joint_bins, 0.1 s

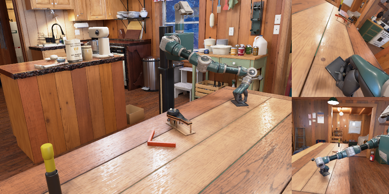R joints 66 -4 -69 31 30 -105 147, 653 -83 -2, 16 -6 -98, -37 -93 0, 0, tips 18 38 105, 19 54 107, 7 45 63, -10 43 56, -22 42 51. Torso joints 645. Base. Camera 1319 -1579 558, -70 65 -30, 69 72 -4

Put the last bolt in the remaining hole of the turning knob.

131 130 117 131 140 128 131 0 128 128 128 128 128 128 128 128 128 128 128 128 128 128 128 127 128 128 128
